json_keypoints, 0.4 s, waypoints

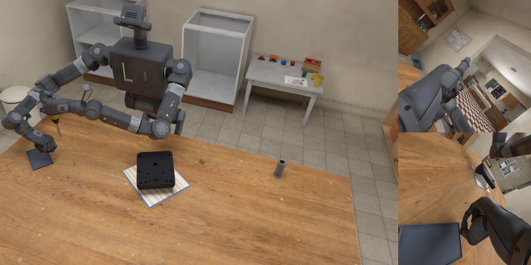R 488 -299 52, 17 15 -97, -33 94 9, 0, tips 17 39 107, 19 51 108, 7 45 63, -10 43 56, -22 41 51. L 470 -254 396, -27 -96 11, -95 25 -19, 0, tips 67 -94 79, 21 -34 67, 6 -30 60, -11 -26 55, -29 -43 71. Base. Camera 1317 625 1126, -75 -17 -65, -27 96 7
{"right": {"points": [467.8, -317.0, 168.4, 491.1, -307.9, 50.6, 484.4, -289.2, 52.4], "thumb": [17.5, 39.4, 106.7], "index": [19.1, 51.3, 108.5], "middle": [6.8, 45.0, 62.7], "ring": [-10.4, 43.1, 56.1], "little": [-21.9, 41.4, 50.8]}, "left": {"points": [502.1, -139.4, 383.1, 460.0, -251.7, 394.0, 479.0, -256.6, 397.9], "thumb": [66.8, -94.4, 79.3], "index": [21.4, -34.0, 67.3], "middle": [5.5, -29.7, 59.9], "ring": [-11.0, -25.6, 55.2], "little": [-28.7, -43.2, 71.4]}, "base": [0.0, 0.0, 0.000]}

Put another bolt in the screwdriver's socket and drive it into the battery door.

{"right": {"points": [418.8, -304.1, 177.3, 469.6, -257.6, 78.5, 458.0, -241.7, 82.0], "thumb": [20.5, 59.9, 92.2], "index": [23.3, 32.3, 93.0], "middle": [6.8, 45.5, 62.8], "ring": [-10.2, 42.9, 56.4], "little": [-21.0, 40.8, 51.4]}, "left": {"points": [502.4, -139.1, 388.9, 460.1, -251.4, 399.1, 479.6, -256.5, 403.1], "thumb": [63.9, -95.7, 79.5], "index": [21.8, -35.4, 63.2], "middle": [5.5, -32.7, 57.5], "ring": [-11.4, -28.5, 51.0], "little": [-28.8, -42.7, 69.8]}}
